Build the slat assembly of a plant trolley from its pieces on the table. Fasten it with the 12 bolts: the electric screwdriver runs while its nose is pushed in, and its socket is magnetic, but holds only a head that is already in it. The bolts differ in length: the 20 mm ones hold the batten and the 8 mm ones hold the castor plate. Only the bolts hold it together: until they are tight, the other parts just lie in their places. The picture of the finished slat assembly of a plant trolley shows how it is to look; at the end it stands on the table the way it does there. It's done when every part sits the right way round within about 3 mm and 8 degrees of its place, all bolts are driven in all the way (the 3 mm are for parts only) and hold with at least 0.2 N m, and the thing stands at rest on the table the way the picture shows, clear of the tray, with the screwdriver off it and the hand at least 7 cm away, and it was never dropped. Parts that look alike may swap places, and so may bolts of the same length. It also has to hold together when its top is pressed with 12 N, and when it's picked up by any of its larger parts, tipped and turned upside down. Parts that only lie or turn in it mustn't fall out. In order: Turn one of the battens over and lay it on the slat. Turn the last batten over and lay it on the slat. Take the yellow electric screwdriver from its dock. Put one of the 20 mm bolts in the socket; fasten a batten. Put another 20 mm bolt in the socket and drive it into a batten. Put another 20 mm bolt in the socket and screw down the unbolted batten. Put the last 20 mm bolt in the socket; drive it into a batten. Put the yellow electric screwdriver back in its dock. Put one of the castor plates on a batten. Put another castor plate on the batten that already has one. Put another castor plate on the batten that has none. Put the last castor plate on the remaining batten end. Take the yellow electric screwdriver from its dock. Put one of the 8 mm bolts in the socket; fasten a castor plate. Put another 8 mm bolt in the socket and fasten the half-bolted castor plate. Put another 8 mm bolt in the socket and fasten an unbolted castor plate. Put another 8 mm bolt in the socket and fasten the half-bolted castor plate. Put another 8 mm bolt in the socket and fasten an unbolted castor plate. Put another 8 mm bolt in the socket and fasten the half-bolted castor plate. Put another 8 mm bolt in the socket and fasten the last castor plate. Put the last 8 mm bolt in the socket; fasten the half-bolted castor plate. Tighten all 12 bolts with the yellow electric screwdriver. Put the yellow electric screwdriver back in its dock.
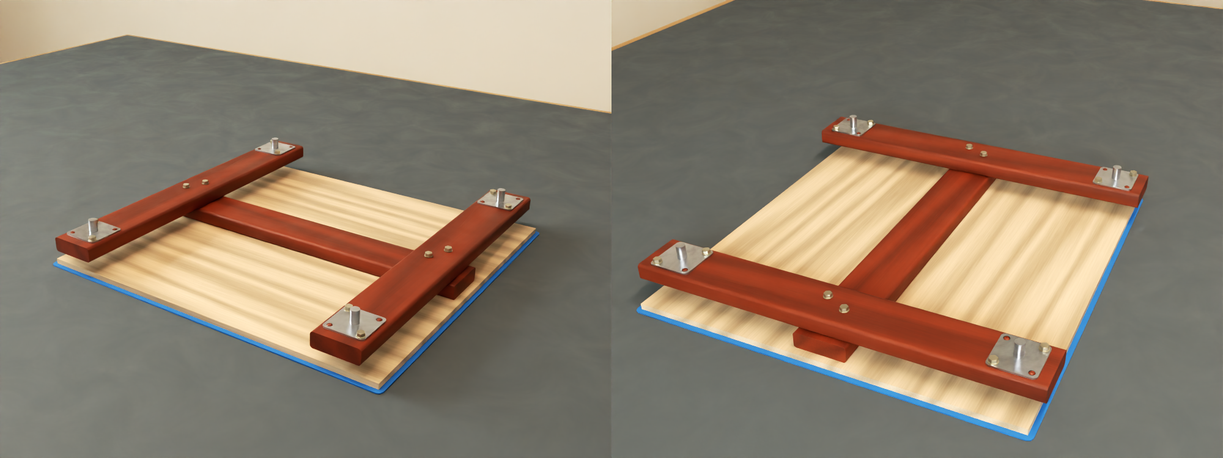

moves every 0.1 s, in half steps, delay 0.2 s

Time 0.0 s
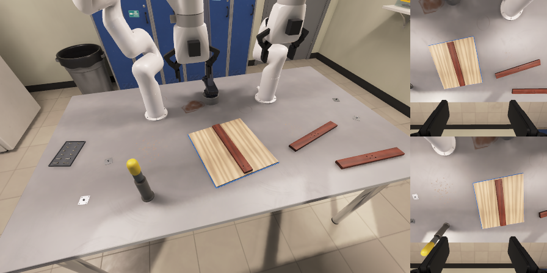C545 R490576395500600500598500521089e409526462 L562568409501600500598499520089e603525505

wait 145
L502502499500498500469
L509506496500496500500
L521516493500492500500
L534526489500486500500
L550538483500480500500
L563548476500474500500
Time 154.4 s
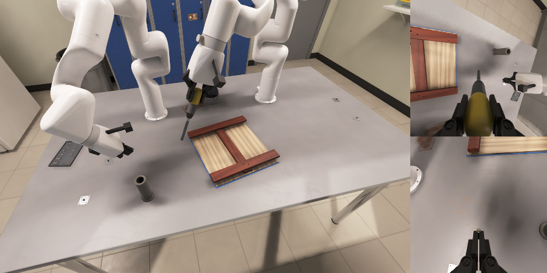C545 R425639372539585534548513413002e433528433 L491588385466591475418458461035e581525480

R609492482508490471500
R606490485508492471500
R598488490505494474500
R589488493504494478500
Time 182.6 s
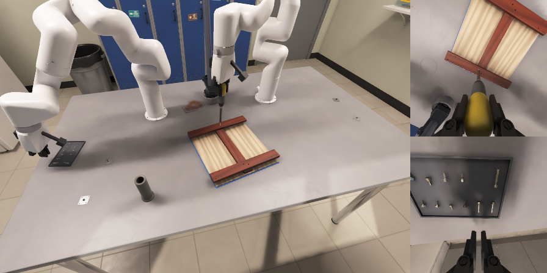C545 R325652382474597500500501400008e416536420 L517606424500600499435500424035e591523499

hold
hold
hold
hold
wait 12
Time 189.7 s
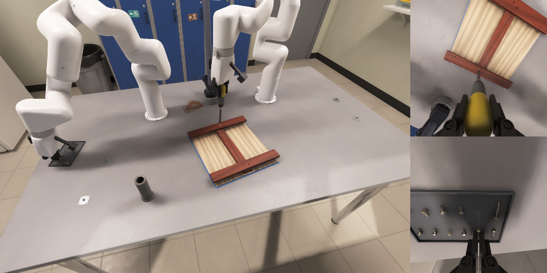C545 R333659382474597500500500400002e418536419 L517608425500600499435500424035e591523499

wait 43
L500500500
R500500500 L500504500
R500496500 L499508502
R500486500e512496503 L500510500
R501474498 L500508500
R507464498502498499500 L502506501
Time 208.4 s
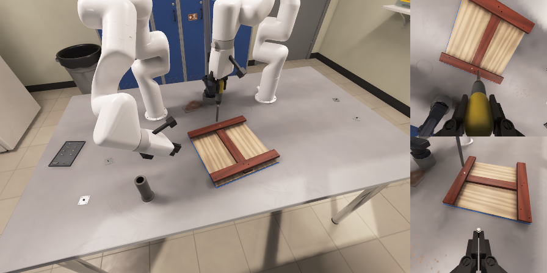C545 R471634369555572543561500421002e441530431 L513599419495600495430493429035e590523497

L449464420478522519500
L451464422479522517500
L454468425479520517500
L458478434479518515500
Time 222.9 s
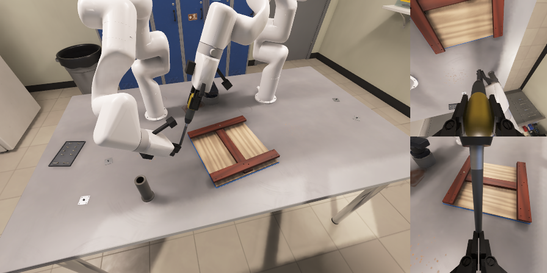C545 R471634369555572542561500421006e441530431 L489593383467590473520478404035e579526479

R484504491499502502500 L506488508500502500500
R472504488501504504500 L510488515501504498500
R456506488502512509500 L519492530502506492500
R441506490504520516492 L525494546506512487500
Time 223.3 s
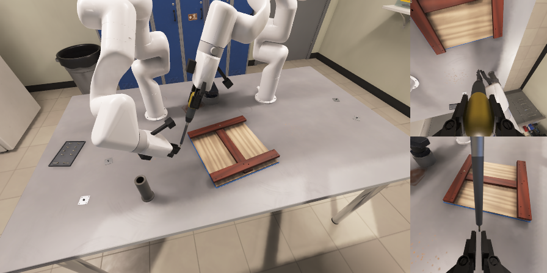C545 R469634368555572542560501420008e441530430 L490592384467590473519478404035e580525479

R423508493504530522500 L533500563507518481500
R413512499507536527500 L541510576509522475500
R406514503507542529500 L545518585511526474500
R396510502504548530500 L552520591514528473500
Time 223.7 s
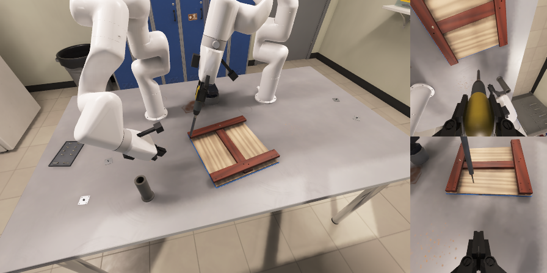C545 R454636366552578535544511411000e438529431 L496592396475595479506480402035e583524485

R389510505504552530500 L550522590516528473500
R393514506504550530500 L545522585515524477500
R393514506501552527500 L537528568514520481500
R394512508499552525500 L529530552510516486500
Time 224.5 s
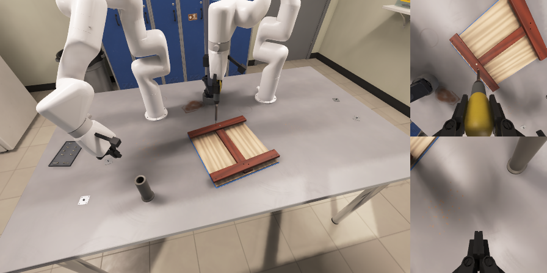C545 R409642369533594506464519409000e427525444 L512603424500600499474499403035e590523496

R395514504492556514500 L498506499
R393510506492556512500 L498504499
R393508506491556510500e504506472
R395510506487556509500
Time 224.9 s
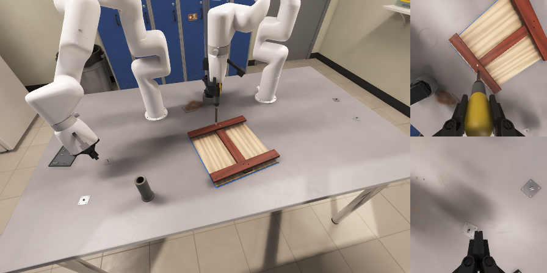C545 R385645370522597490427509432000e425525444 L512606425500600499473499404035e590523496

R393512506486556506500
R393510504484556504500
R398510503483554502500
R399512503483552502500
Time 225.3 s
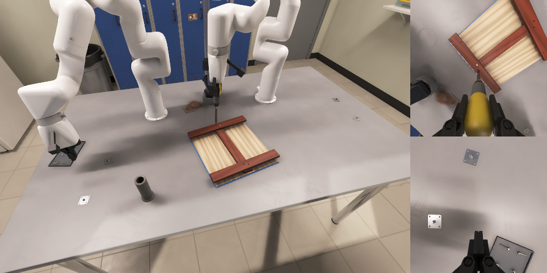C545 R362647371510596475405501468000e425527436 L512607425500600499473499404035e590523496

R415516501484544500500
R434522500486536498500
R456526500490524499500e483524462
R475530499492514500500
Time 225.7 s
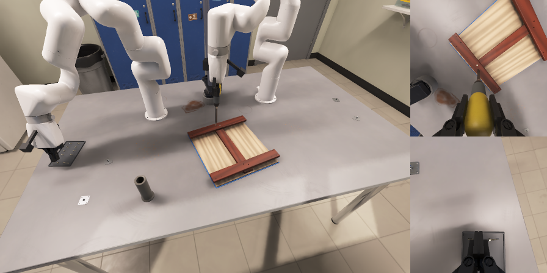C545 R342650372498593462400500504000e421532426 L512607425500600499473499404035e590523496

R490528499496506501500
R498524499
R501514498
R499510504
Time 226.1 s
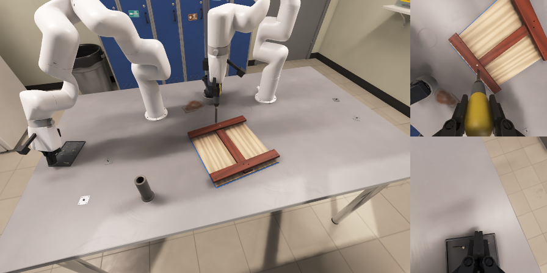C545 R337656372495591459401501513000e417536419 L512607425500600499473499404035e590523496

R503506503
R503504505
R501500511
R501498511
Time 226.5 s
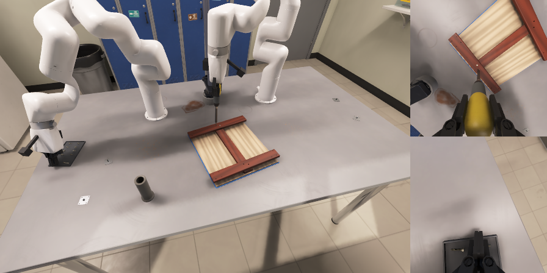C545 R337658373495591459401500513000e417538417 L512607425500600499473499404035e590523496

R501496511
R502494507
R501492504
R501504496
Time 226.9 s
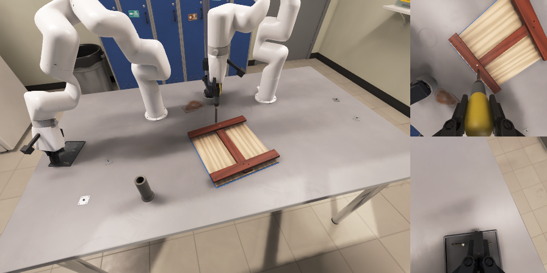C545 R337657375495591458401500513000e417537419 L512607425500600499473499404035e590523496

R499506496
hold
hold
hold
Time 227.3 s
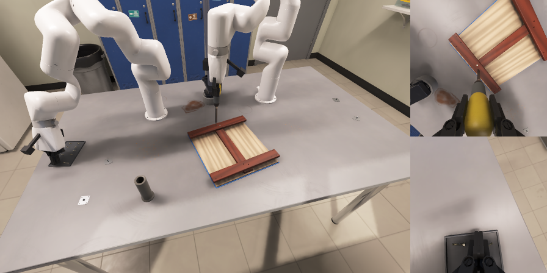C545 R338658375495591459401500513000e417537419 L512607425500600499473499404035e590523496

hold
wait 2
R500498500
R499494502 L501496502
R499492504 L501496502502500501500
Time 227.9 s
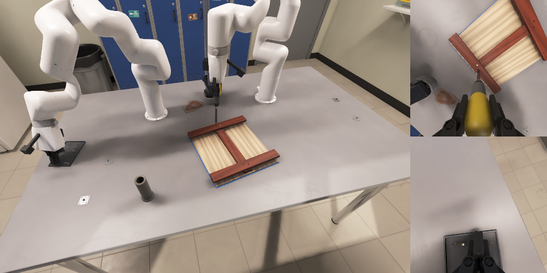C545 R337658375495591459401500513000e417537419 L512607425500600499473499404035e590523496

R499492502
R500494500
R500494500
hold
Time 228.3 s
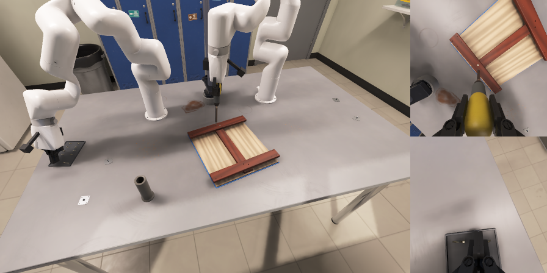C545 R337656375495591458401500513000e417536420 L512606425500600500473500404035e590523496

hold
hold
hold
hold
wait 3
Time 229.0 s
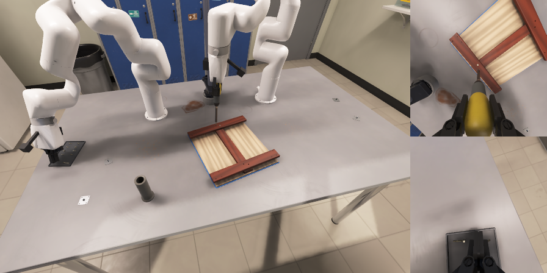C545 R337656375495591459401500513000e417535420 L512606425500600500473500404035e590523496

hold
hold
hold
hold
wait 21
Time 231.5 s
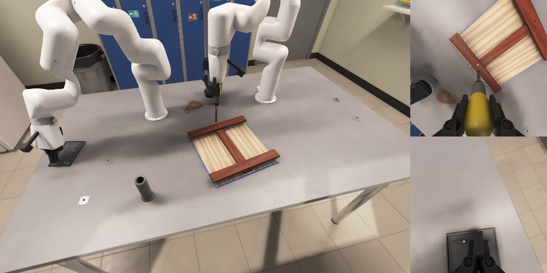C545 R337656375495591459401500513000e417535420 L512606425500600500473500404035e590523496

hold
hold
hold
hold
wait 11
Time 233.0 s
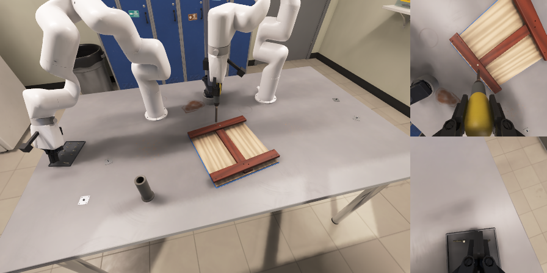C545 R337656375495591459401500513000e417535420 L512606425500600500473500404035e590523496

hold
hold
hold
hold
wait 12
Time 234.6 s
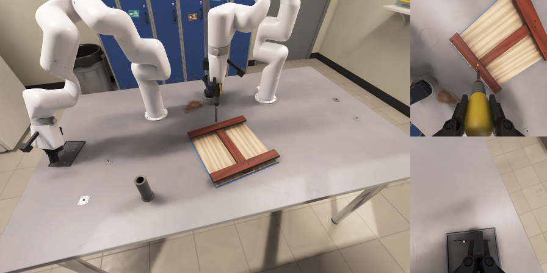C545 R337656375495591459401500513000e417535420 L512606425500600500473500404035e590523496

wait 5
L500500500
L499502498
L501504498
L502504501
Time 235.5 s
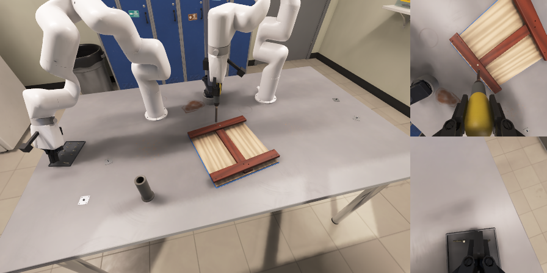C545 R337656375495591459401500513000e417535420 L512606425500600500473500404035e590523496

L502502501
L500502500
hold
hold
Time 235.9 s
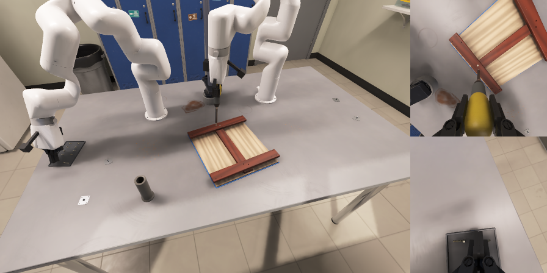C545 R337656375495591459401500513000e417535420 L512608425500600500473500404035e589523496

hold
hold
hold
hold
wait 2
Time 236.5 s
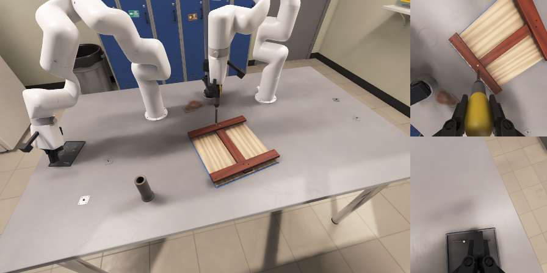C545 R337656375495591459401500513000e417535420 L512608425500600500473500404035e589523495

hold
hold
hold
hold
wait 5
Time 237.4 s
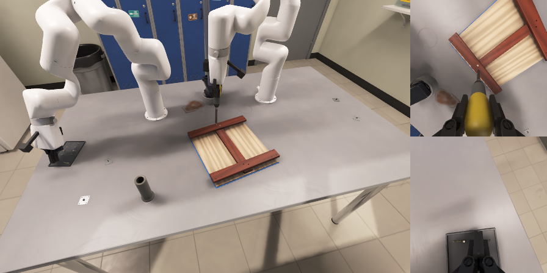C545 R337656375495591459401500513000e417535420 L512608425500600500473500404035e589523495

hold
hold
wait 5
R500496500 L500502500
R501494498500500500514 L498508499
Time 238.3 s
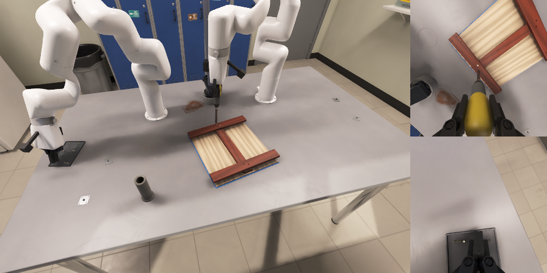C545 R337656375495591459401500513000e417535420 L512608425500600500473500404035e589523495

R500490500501496504511 L498512499
R498488499502490507500 L500510500
R494486500507482512500 L502506501
R492486500509474519500 L500506500
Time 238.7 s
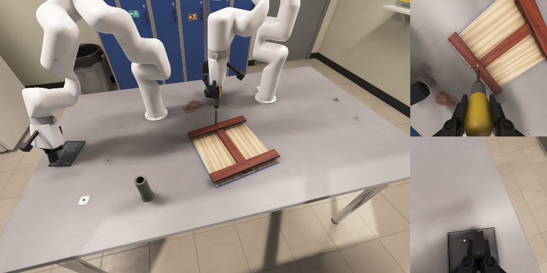C545 R337654375494591459401498511005e418535421 L512610425500600500473500404035e589523495

R489488501514466525500
R486492505517458528500 L499502502
R487492503519456528500 L500500500
R487492503521454529500 L498500499
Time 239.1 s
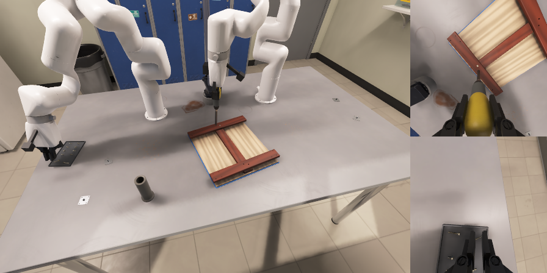C545 R335651376488593465402483488011e419534422 L512611425500600500473500404035e589523494

R487494501524452527500 L499500496
R484494504524454527500 L501500496
R487494503526454526500e516506486 L504500499
R486494505527452524500 L506500502
